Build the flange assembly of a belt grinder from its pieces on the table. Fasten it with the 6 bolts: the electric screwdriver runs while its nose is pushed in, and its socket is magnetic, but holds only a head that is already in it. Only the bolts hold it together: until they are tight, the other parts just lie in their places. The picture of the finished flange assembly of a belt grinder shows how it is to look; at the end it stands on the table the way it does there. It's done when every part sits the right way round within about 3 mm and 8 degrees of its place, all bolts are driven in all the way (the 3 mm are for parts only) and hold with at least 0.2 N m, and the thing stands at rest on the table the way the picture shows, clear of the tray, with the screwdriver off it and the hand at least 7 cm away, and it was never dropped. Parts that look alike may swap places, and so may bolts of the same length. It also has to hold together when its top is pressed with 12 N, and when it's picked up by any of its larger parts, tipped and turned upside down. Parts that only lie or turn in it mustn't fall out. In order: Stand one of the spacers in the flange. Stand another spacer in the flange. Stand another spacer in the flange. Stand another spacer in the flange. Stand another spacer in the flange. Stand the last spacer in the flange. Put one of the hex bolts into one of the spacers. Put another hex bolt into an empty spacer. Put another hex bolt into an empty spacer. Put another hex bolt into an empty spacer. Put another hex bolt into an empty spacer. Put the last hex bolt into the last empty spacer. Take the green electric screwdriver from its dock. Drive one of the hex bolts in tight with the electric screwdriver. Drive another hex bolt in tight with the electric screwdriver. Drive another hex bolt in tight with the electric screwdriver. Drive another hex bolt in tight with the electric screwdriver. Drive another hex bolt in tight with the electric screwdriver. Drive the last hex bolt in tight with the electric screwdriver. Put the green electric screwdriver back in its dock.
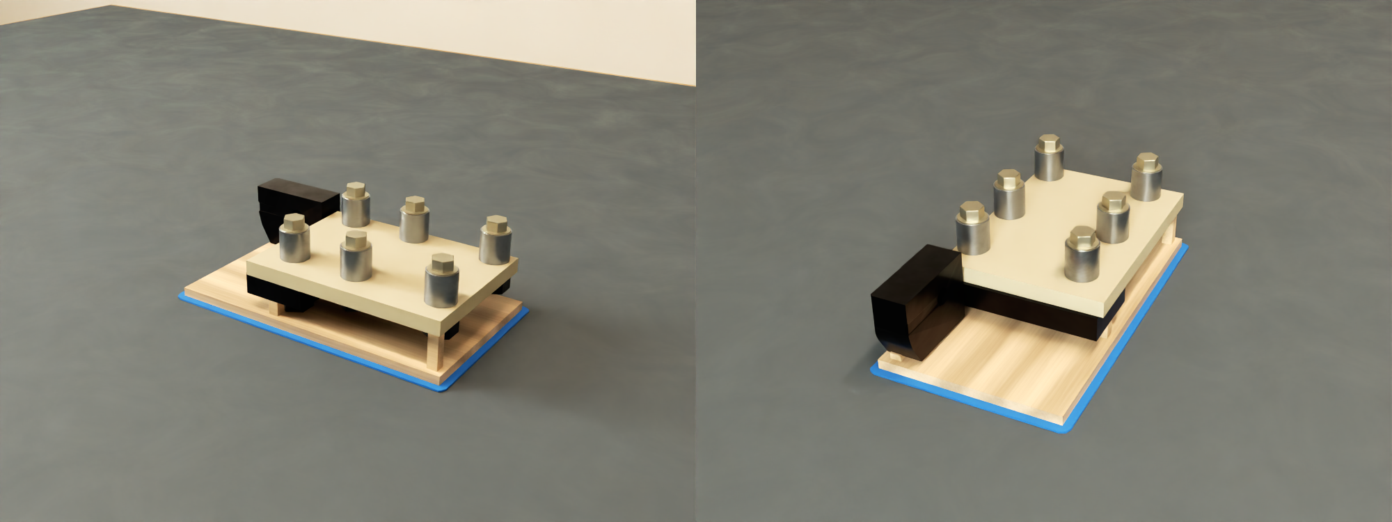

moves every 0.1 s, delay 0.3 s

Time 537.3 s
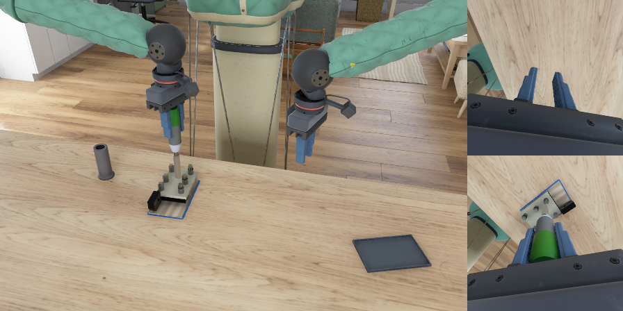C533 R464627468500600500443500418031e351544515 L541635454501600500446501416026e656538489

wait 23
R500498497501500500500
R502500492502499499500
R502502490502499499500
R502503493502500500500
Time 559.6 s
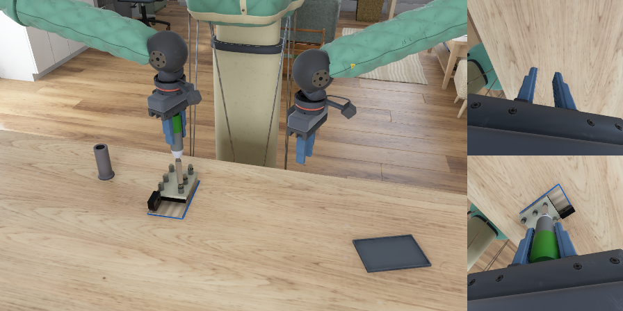C533 R466629464500600503444503417031e353545512 L541635454501600500446501416026e655538489

R500500501
hold
R500500501
R500500501
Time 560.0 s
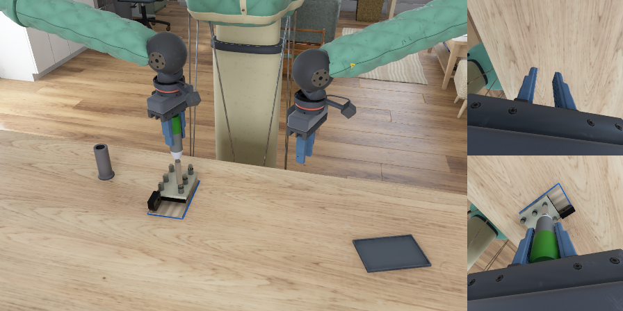C533 R465630465500600503444503417031e353545513 L541635454501600500446501416026e655538489

R500500502
hold
hold
hold
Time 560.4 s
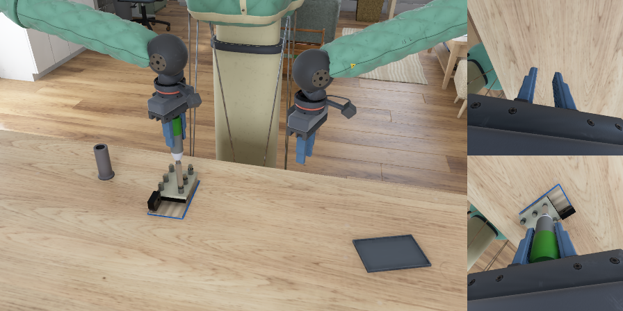C533 R466631464500600503444503417031e354545512 L541635454501600500446501416026e655538489

hold
hold
R500498502499500500500
R500499504498501500500
R500499506497501500500
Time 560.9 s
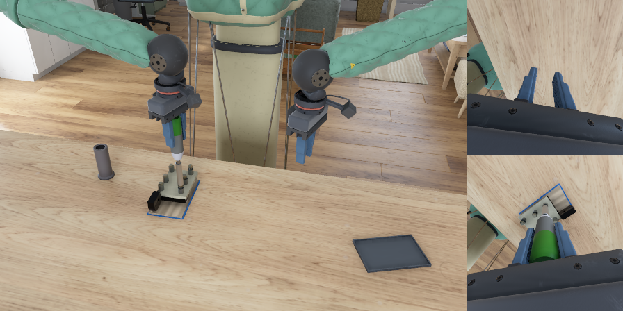C533 R466631465500600503444503417031e354546512 L541635454501600500446501416026e655538489

R499500505
R499500503
R499501502
R499502502
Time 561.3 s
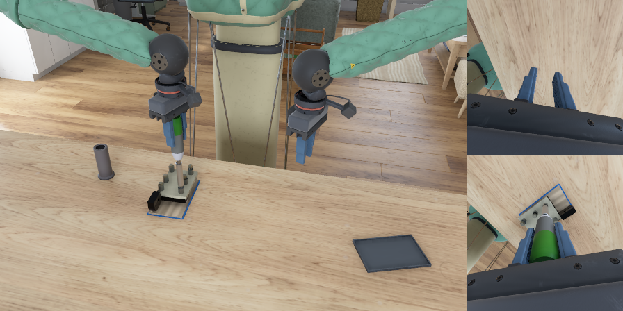C533 R466631466500600501443501418031e353546513 L541635454501600500446501416026e655538489

R499502502
R499503502
R499503501
hold
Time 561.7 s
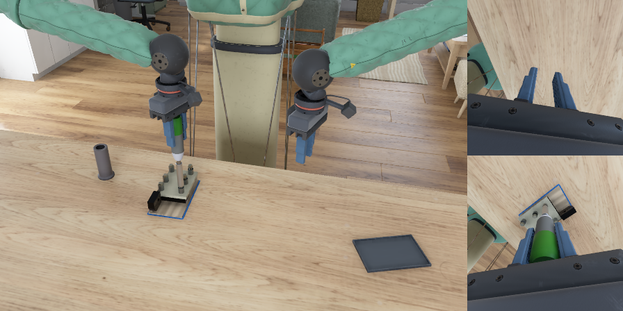C533 R466632466500600500443500418031e353546513 L541635454501600500446501416026e655538489

hold
hold
R500502502
R500503502
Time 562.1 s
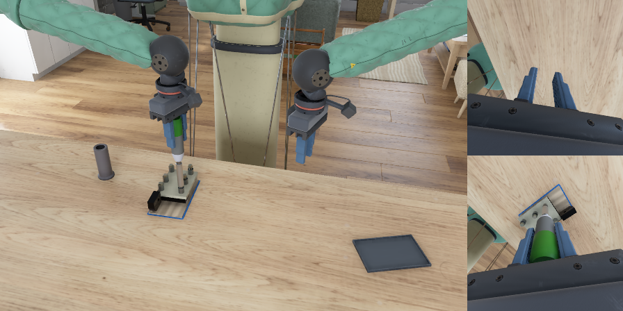C533 R466632466500600500443500418031e353547513 L541635454501600500446501416026e655538489

R499503502
hold
hold
R499502502
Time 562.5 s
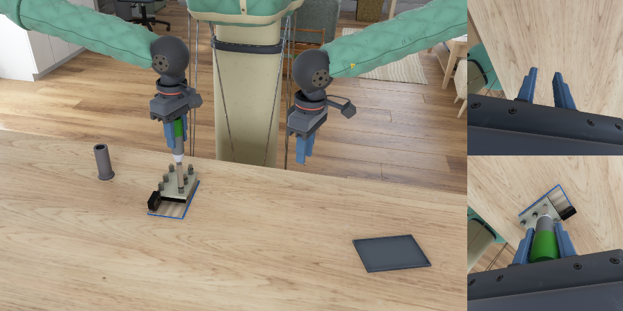C533 R466633466500600500443500418031e353547513 L541635454501600500446501416026e655538489

hold
R499502502
R499503502
hold
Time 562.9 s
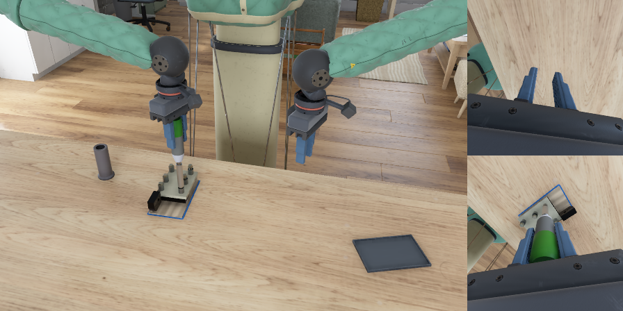C533 R466633466500600500443500418031e353547513 L541635454501600500446501416026e655538489

hold
R499502501
hold
hold
